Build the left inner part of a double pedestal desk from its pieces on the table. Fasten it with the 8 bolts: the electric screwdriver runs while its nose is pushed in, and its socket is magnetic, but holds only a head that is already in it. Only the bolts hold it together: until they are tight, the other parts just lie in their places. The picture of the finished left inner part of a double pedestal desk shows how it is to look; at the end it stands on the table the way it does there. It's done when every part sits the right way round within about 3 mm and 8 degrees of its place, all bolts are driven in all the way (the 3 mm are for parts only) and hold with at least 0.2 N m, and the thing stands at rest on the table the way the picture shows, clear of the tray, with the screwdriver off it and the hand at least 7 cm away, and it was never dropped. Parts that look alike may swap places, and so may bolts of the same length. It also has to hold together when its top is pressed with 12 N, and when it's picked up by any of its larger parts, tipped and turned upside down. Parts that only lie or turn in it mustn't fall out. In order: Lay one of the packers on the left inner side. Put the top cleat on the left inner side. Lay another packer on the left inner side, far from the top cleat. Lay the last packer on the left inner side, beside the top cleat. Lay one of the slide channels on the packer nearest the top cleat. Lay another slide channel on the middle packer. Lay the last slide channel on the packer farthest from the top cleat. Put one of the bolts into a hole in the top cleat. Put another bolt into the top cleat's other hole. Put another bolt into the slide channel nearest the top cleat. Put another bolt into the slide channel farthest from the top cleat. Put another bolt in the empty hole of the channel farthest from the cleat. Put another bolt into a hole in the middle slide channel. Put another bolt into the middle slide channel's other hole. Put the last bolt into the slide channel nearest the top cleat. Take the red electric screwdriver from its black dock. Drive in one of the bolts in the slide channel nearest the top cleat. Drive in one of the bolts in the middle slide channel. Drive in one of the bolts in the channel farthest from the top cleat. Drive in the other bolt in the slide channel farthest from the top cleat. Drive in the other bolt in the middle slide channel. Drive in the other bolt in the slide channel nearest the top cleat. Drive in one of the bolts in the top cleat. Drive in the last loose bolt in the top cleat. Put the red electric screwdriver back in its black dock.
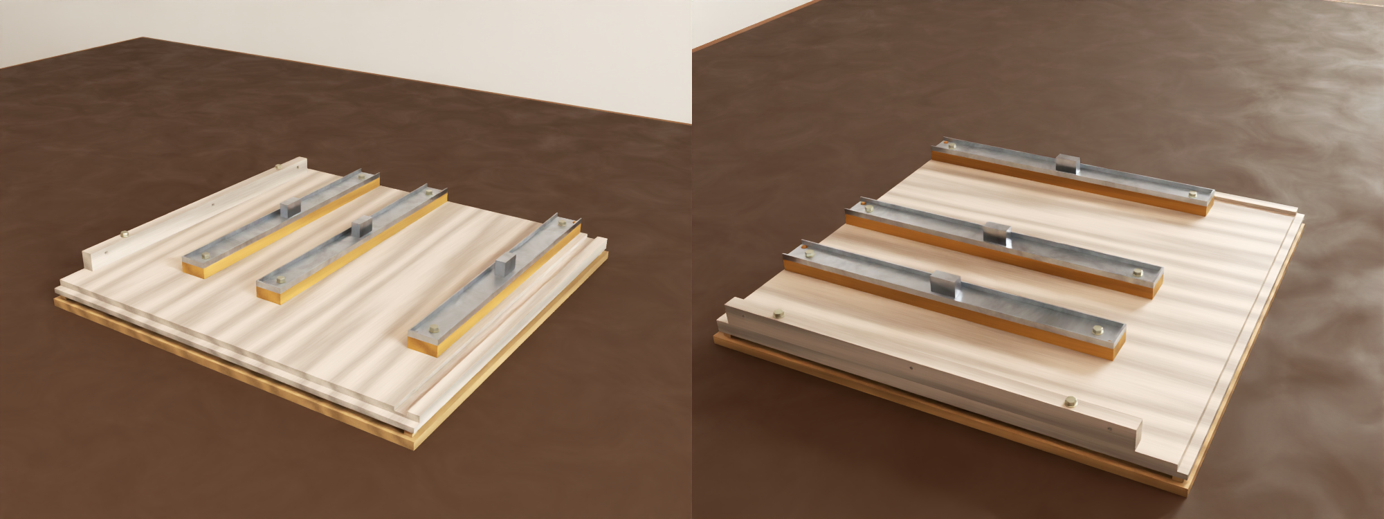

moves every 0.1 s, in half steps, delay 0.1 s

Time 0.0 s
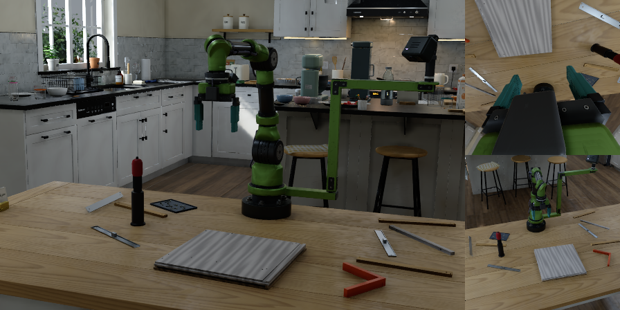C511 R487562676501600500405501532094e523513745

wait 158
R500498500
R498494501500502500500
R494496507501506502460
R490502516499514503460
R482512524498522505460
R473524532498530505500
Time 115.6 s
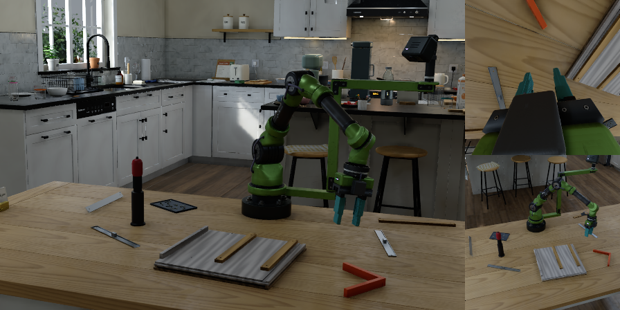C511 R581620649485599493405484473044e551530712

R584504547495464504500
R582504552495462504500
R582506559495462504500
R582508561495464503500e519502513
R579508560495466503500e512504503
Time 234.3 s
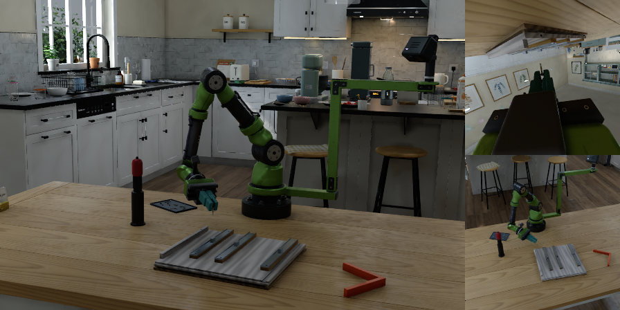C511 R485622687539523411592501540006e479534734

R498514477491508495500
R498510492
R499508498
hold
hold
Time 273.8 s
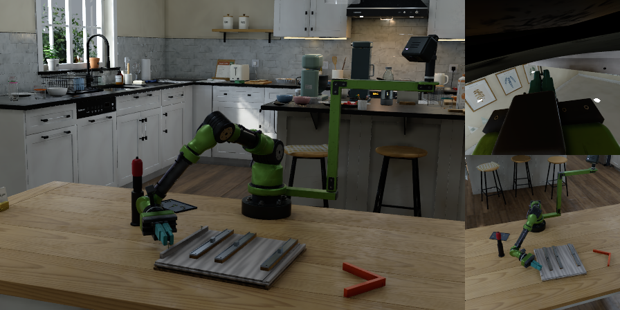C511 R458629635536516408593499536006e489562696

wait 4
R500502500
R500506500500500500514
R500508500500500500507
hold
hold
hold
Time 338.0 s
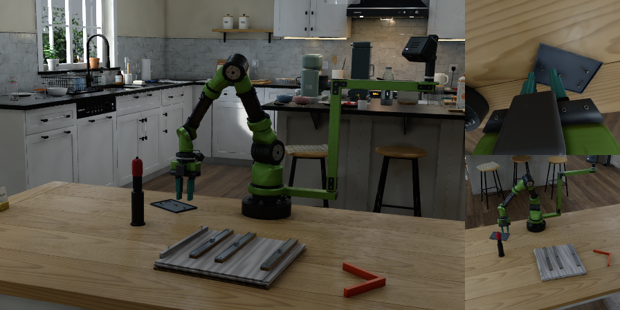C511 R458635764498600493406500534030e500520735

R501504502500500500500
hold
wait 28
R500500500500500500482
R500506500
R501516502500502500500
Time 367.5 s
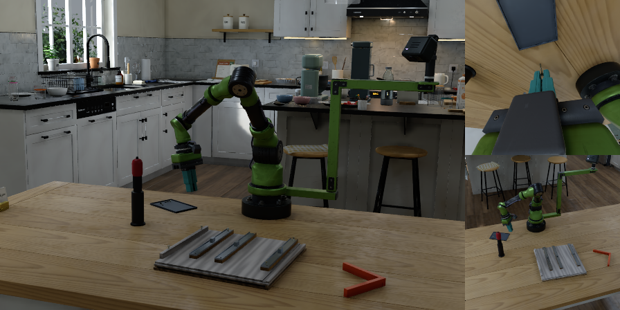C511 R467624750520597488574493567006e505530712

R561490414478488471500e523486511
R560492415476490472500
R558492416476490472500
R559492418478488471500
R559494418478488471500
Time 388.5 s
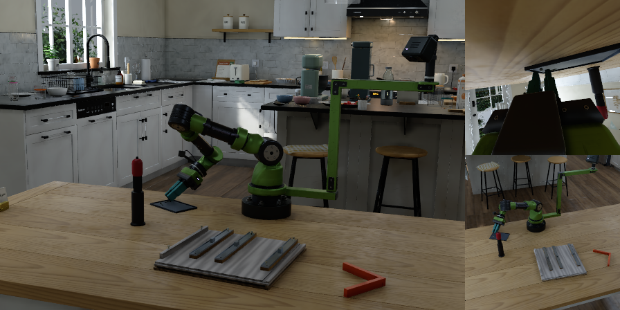C511 R442640784431562461549499413012e457562746

R500504500
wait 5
R502502499
R502500499502500499488
hold
hold
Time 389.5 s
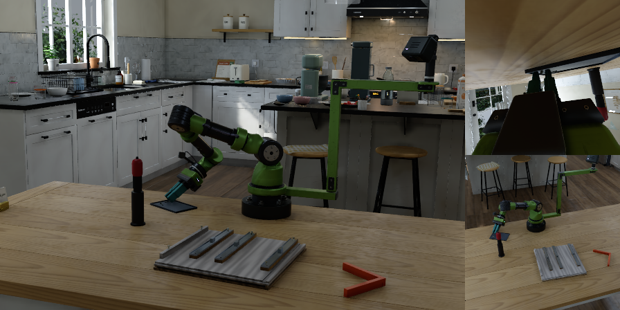C511 R442640784431562462548500413012e457563746

hold
R498500501500500500500
hold
hold
hold
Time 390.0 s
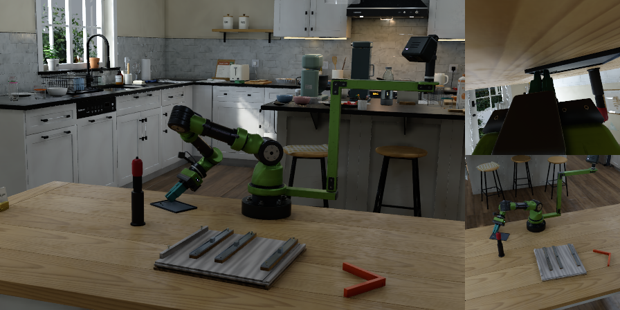C511 R442640784431562462549500413006e457563746

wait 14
R500496500
R502490499
R505482496502494499500
R506474489501488497500
R506464475502480495500
R509454463506470493500
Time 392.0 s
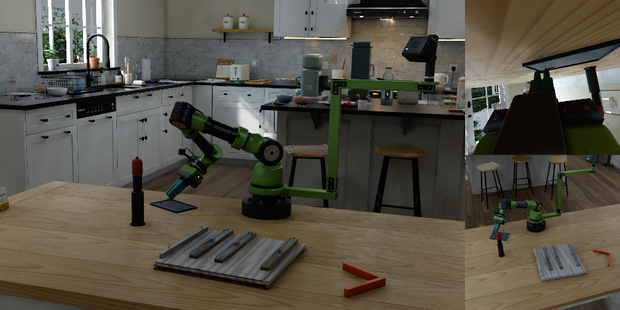C511 R443635782435563458554500416006e460556744

R515452451507460492500
R522458443509454491500
R524470443511450490500
R521478442512448492500e536472459
R520486440512448492500
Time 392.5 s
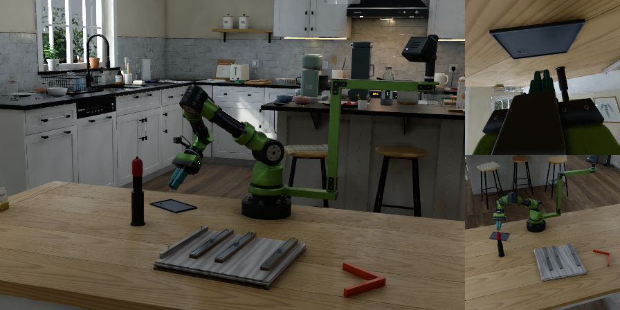C511 R448625768461572443583501444006e470544733

R522492439513448494500
R524494443514448496500
R523496445514448496500
R522496448514448498500
R523496450515448500500e542496454
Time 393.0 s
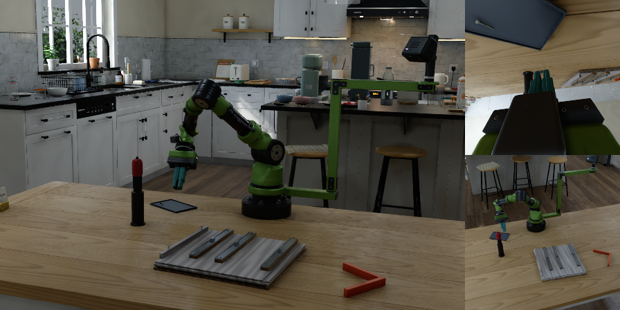C511 R453623754491580441599501486006e479540722

R523496450513448500500
R522496448514448502500
R521496446513448505500
R520496449513448505500
R518496450513448505500e559502461
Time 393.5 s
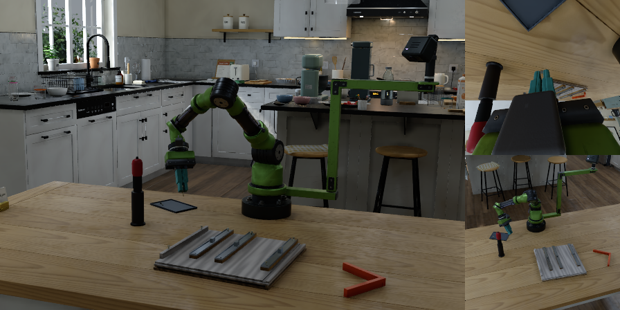C511 R460622738518589457592501540006e497538708

R516498449512448508500
R514500449511448510500
R515500451510450511500
R516498453508450512500
R515498451508448512500e562502482
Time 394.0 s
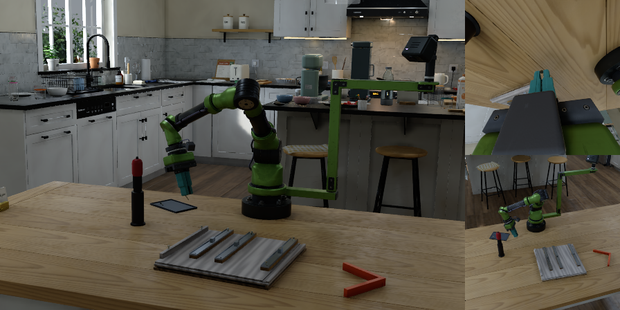C511 R464621724525594479562501579006e514538700

R514500449506448513500
R514500449506448513500
R513500448504448514500
R512500446502448514500
R510498445500450515500e555504499
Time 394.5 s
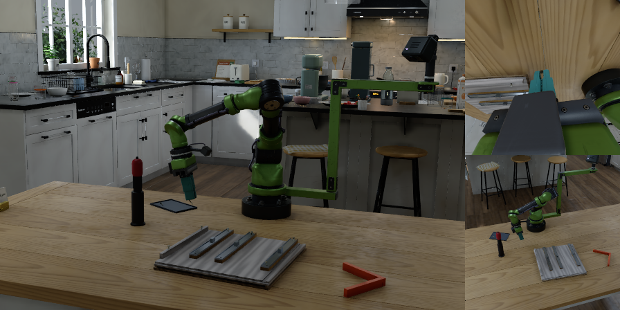C511 R468621710519598496516500599006e530538698

R510496445500450515500
R509498447498450514500
R507498448495450513500
R507498448495452513500
R510498447495454513500e533498509
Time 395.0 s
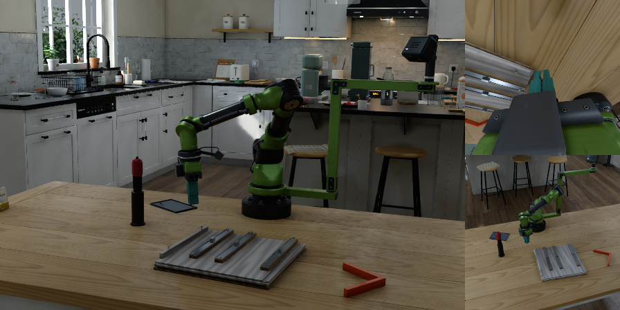C511 R470620695505600501468501595006e541537700

R511500448492454512500
R509500449492454511500
R508500450492454511500
R509500449492456511500e511492510
R512500450491458509500
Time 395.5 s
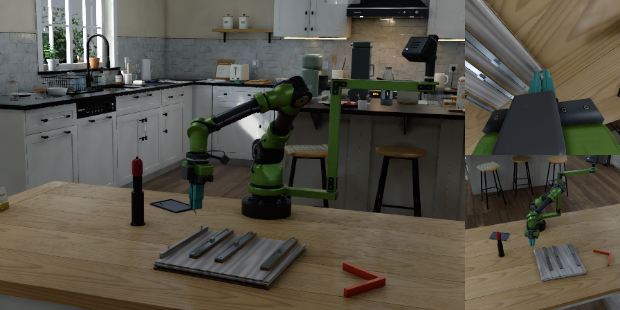C511 R473620681495600494431501572006e546535704

R510498451490460507500
R511500453489460505500
R510502456489460505500
R511504457489462505500
R511504457489464505500e491494504
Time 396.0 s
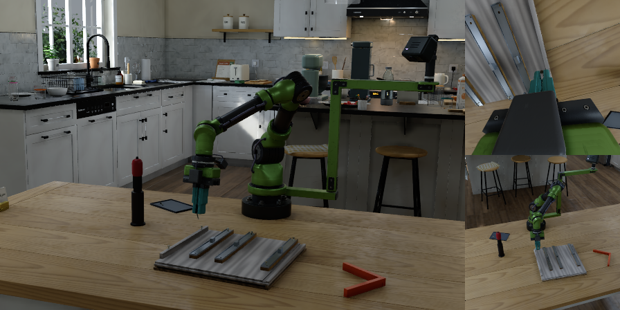C511 R476621668493598482408501540006e544532707

R513504457491466504500
R515504457490466502500
R514504458489466501500
R511502462489468501500
R511500466491470500500
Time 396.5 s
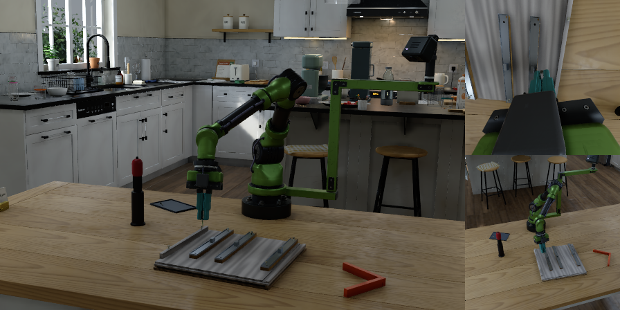C511 R480622656498596472400501508006e539530707

R511500466491470500500
R511502466491470500500
R512502468491472500500
R511500471493472499500e482508491
R508500470492472497500
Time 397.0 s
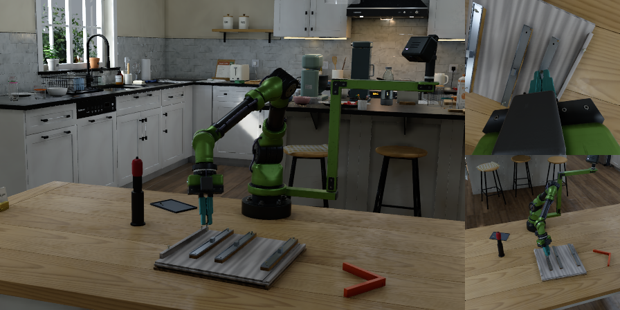C511 R483622647508593465402500480006e534531706

R510502469492474497500
R511502471492476497500
R509502472492476497500
R510502473494476496500
R510504473494476496500
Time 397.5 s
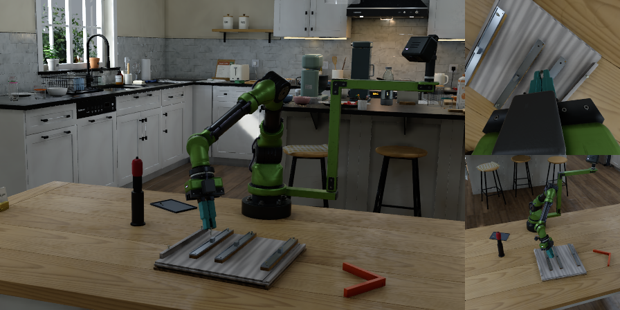C511 R485623639519590462410501457006e527533703

R508504474494476496500
R508504474495476498500
R511504475495478498500
R509506476494478496500
R508506479494478496500
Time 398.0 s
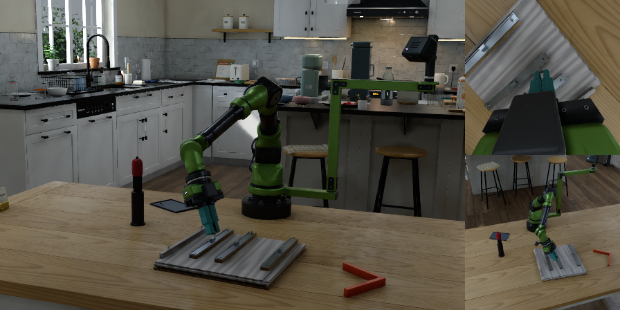C511 R488624632530588463422500437006e521538699

R508508479496480495500
R510510478496480495500e484526481
R508514483496482495500
R505514487496486497500
R503510492497492499500
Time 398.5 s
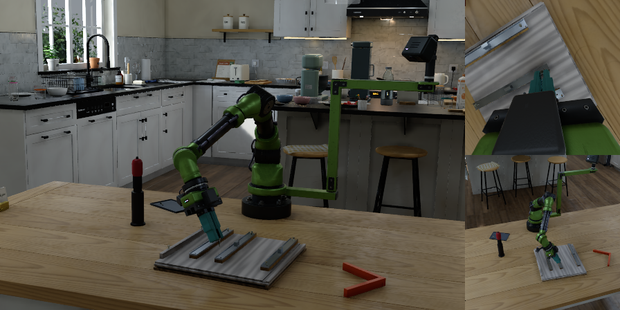C511 R490627627541585466435500424006e516544695

R503508496
hold
hold
hold
hold
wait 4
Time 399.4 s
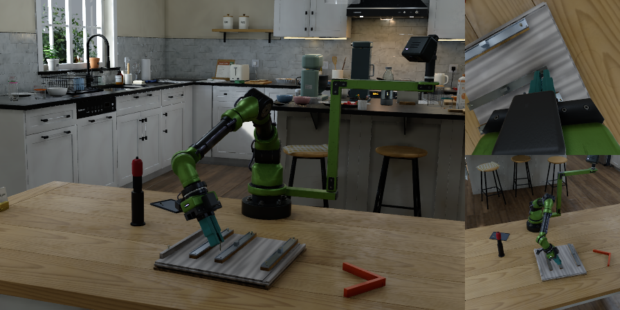C511 R490628626542584466437500422006e516545694

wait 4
R502506499
R502518499
R502524499
R500518500
R500512500
R500508500
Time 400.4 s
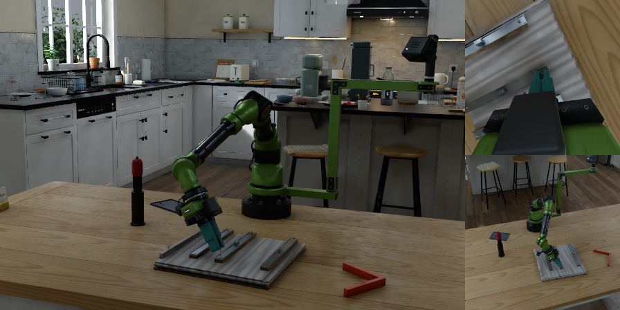C511 R490632626542584466437500422006e515546693

R500506500
R500504500
R500504500
hold
R500502500
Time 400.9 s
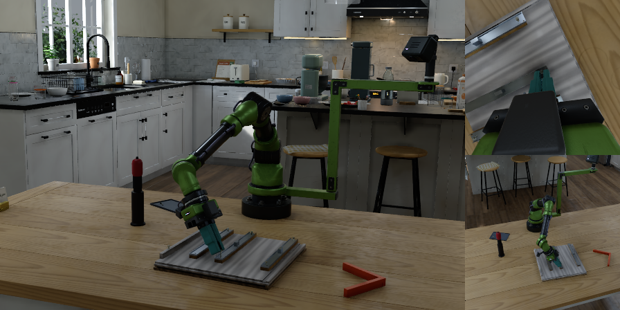C511 R491634626542584466437500422006e515547693

hold
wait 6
R498502501
R498502501500500500514
R500502500500500500507
hold
